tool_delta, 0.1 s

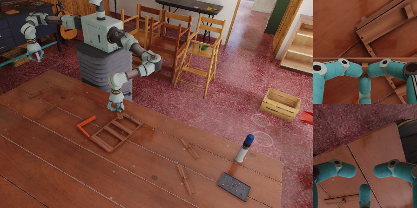R -867 857 1478, 0 100 0, 99 0 16, 30, tips 0 -23 133, 20 11 133, -20 11 132. L -189 940 1046, -1 100 0, 80 0 -60, 9, tips 0 12 132, 11 -7 132, -10 -6 132. Base. Camera 997, 5 64 77, 100 -8 0

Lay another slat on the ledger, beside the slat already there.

R500500500500500500499t500500500i500500500m499500500 L499560501499500461497t500498499i498502498m501501499 B500500500
